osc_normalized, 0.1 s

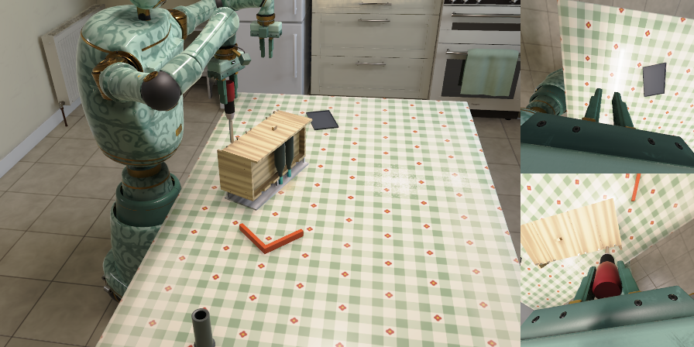R 398 -187 1090, 0 0 -100, -40 -92 0, 36. L 398 375 1013, 0 0 -100, 100 -9 0, 20. Base. Camera 793 -1544 1723, -19 82 -54, 98 20 -4

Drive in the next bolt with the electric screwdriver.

[-0.002, 0.000, 0.001, 0.000, 0.000, 0.000, 0.52, 0.000, 0.000, 0.000, 0.000, 0.000, 0.000, 0.64, 0.000, 0.000, 0.000]
